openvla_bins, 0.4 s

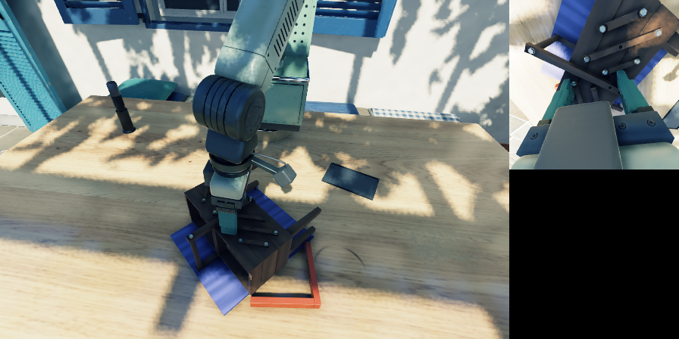R -40 81 469, -3 73 69, 17 -67 72, 69. Camera 502, 1 -75 -66

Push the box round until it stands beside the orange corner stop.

128 128 128 128 128 128 180
